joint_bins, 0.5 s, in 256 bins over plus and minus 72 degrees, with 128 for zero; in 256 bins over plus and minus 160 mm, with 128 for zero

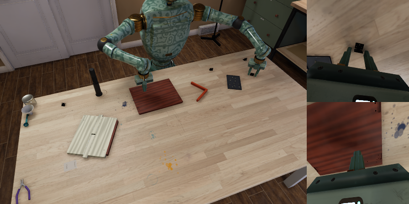R joints 99 60 -95 105 -125 99 16, 507 -313 66, 0 -1 -100, 0 -100 1, 0. L joints 92 58 -91 59 118 -92 -12, 574 511 18, 0 0 -100, 65 76 -1, 38. Torso joints 215. Base. Camera 1460 -558 1030, -64 20 -74, 32 95 -1

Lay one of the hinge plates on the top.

128 128 128 128 128 128 128 0 128 128 128 129 127 128 129 1 128 128 128 128
